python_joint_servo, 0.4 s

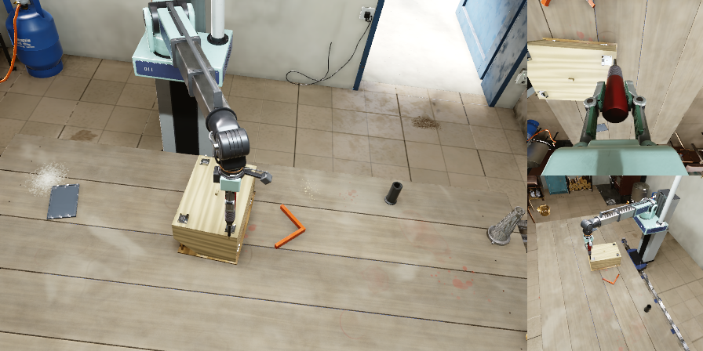R joints -25 99 188 188 1 -99 -67, 799 351 330, 0 1 -100, 100 3 0, 31. Torso joints 695. Base. Camera 1569 442 1339, -66 -1 -75, -10 99 8
arm.servo_j([-0.436, 1.729, 0.188, 0.188, 0.011, -1.721, -1.162])
arm.gripper.move(0.031)
torso.move(0.695)
base.move(0.000, 0.000, 0.000)

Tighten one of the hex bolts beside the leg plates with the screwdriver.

arm.servo_j([-0.436, 1.749, 0.186, 0.186, 0.015, -1.743, -1.160])
arm.gripper.move(0.021)
